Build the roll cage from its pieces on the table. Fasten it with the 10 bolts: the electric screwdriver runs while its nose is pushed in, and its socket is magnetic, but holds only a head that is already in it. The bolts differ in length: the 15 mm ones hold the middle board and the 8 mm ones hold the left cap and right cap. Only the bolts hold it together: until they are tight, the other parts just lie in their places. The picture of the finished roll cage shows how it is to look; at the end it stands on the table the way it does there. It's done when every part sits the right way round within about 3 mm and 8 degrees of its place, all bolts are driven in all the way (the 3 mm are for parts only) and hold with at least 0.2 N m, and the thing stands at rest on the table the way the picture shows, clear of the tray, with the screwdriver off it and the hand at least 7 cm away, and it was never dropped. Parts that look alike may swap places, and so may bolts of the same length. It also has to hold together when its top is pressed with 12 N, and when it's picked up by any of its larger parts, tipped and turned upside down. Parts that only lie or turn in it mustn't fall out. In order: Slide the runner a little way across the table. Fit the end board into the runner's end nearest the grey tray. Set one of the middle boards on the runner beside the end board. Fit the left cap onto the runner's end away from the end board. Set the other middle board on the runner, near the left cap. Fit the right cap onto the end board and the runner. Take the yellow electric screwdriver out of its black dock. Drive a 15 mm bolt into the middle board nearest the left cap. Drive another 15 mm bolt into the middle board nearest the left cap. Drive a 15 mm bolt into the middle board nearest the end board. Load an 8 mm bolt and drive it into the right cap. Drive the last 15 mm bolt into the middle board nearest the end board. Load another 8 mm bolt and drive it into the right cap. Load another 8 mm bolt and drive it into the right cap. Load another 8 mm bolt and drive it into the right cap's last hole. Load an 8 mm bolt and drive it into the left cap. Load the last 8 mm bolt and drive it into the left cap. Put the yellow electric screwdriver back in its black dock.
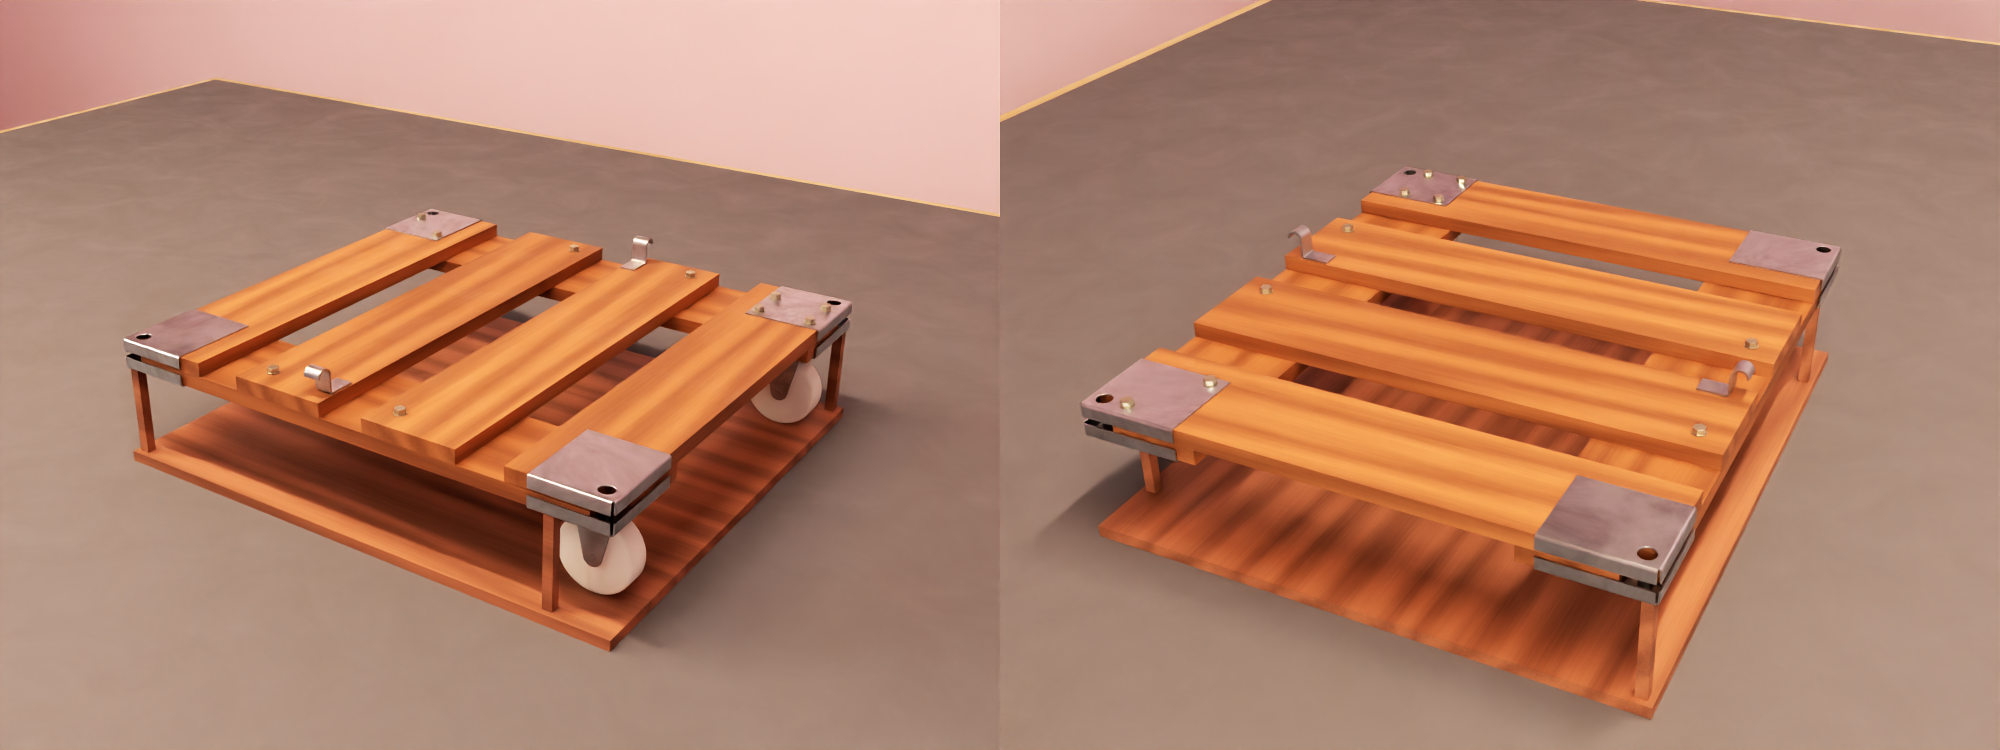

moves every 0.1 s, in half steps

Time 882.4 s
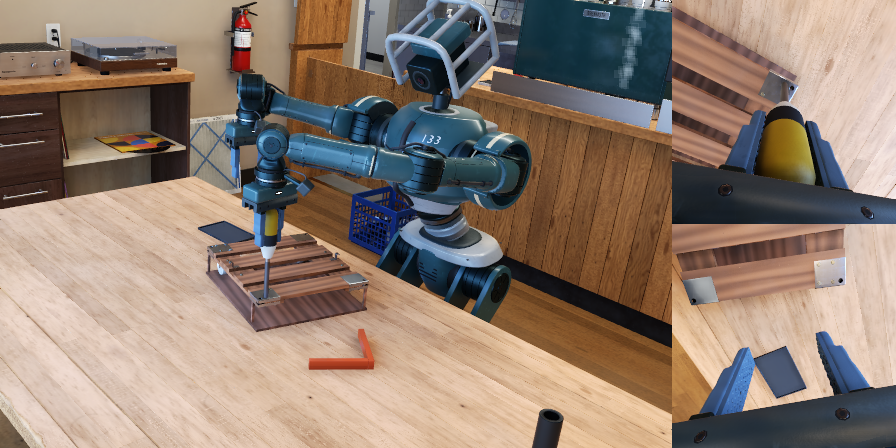C521 R458641685500600500418499442060e455608757 L478651604500600501430500428035e552606607

hold
hold
L501512502
hold
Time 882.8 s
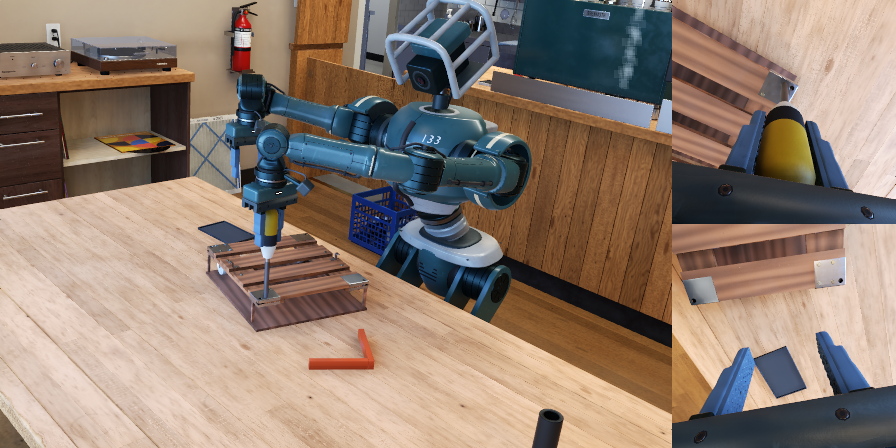C521 R458641685500600500418499442060e455608757 L478651604499600501430500428035e552606606

hold
hold
hold
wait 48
L500508500
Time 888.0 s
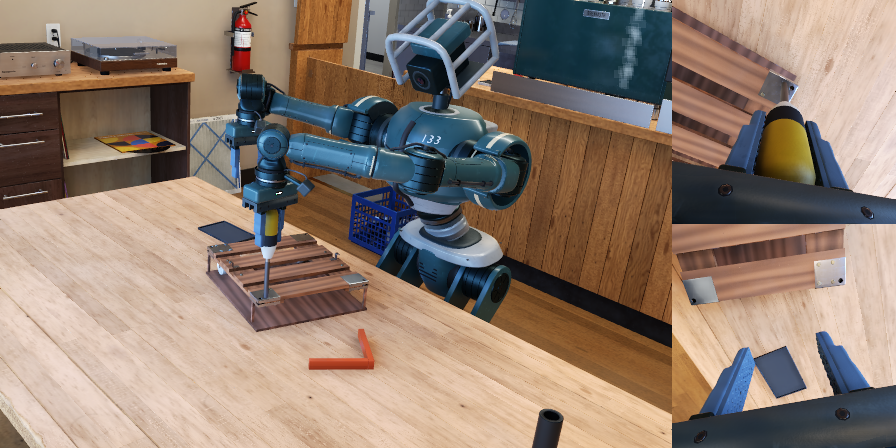C521 R458641685500600500418499442060e455608757 L478651604499600500430500428035e552606606

L501504502
L499498504
L500490508
L503480518
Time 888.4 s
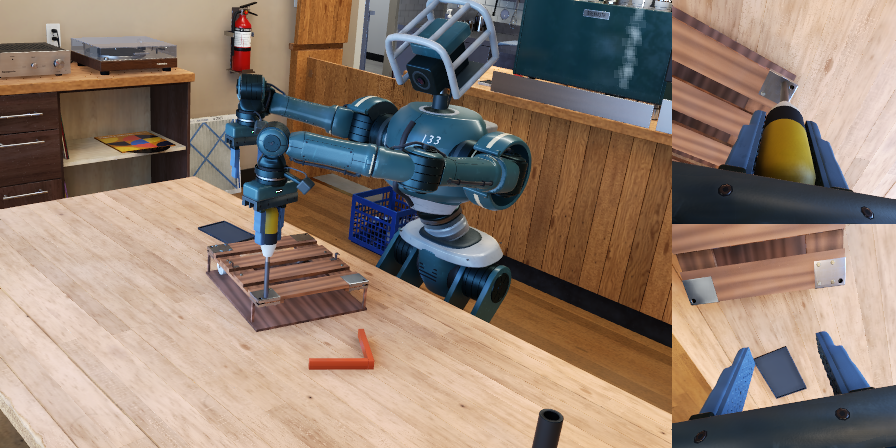C521 R458641685500600500418499442060e455608757 L478650604499600500430500428035e552605607

L507464531
L509454539
L508462533
L505474524499500498500
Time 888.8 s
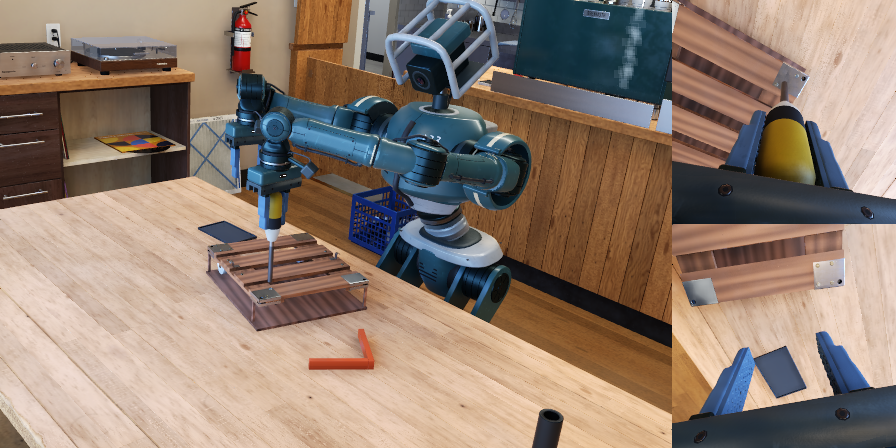C521 R458641685500600500418499442060e455608757 L479643611500600501430500429035e553602607

L503480518
L501488512
hold
hold
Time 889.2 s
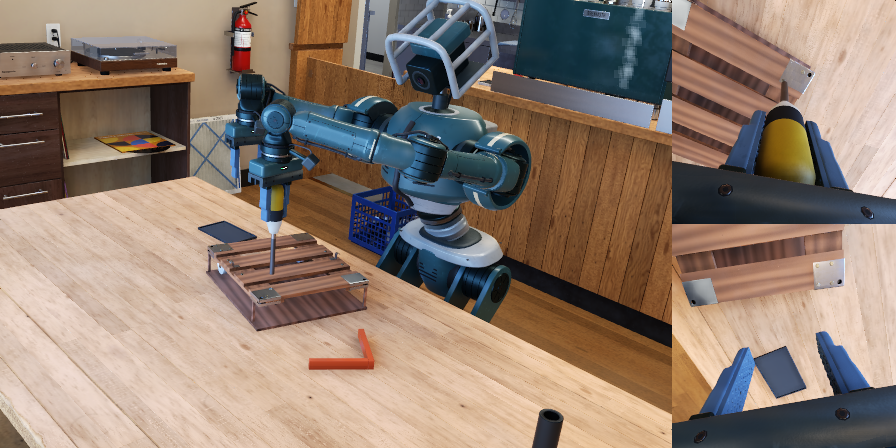C521 R458641685500600500418499442060e455608757 L479641613500600501430501428035e553600608

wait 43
L500500500
L500504500
L501512502
L501520502
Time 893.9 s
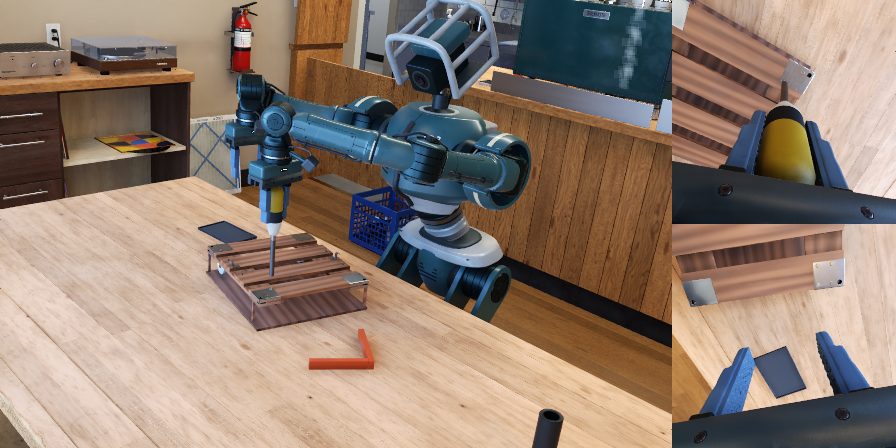C521 R458641685500600500418499442060e455608757 L479642613500600501430501428035e553601607

L499526504
L499526504
L499520504
L501514502
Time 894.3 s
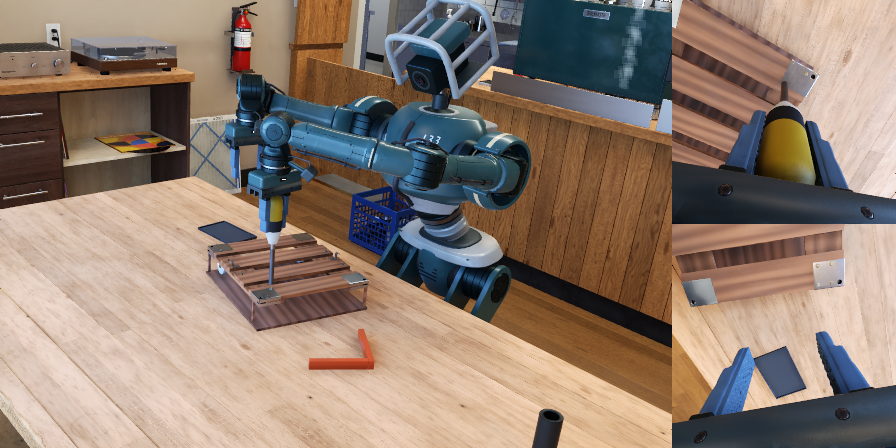C521 R458641685500600500418499442060e455608757 L479647614500600501430501429035e553604606

hold
hold
L500498500
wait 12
L500500500
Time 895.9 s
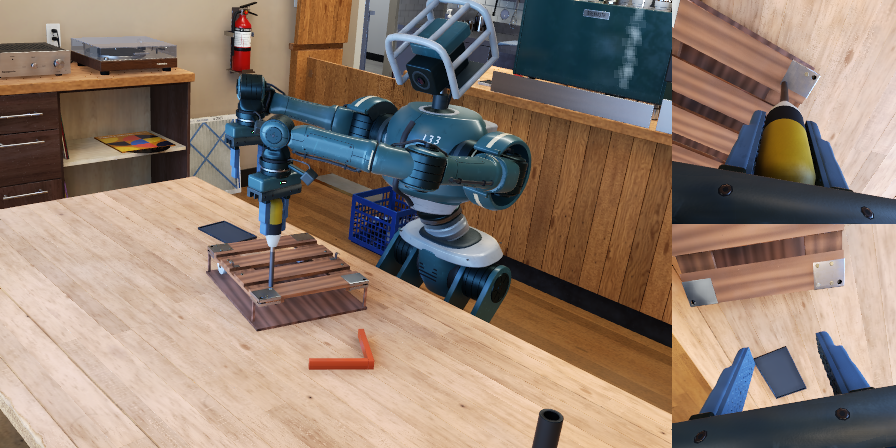C521 R458641685500600500418499442060e455608757 L479649614500600501430501428035e553604606

L498502501
L498504501
L498502501
L499502498
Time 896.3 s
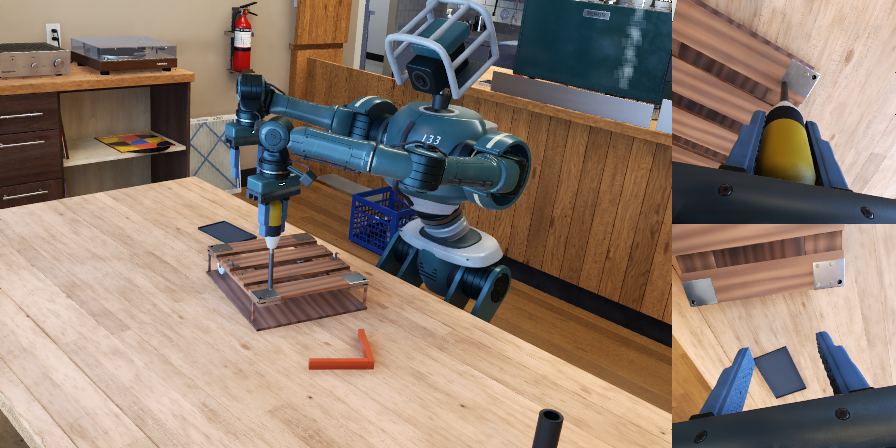C521 R458641685500600500418499442060e455608757 L479649614500600501430501428035e553605606

L502502499
L502502499500492500500
L502504499500482500500
L500502500499474498500
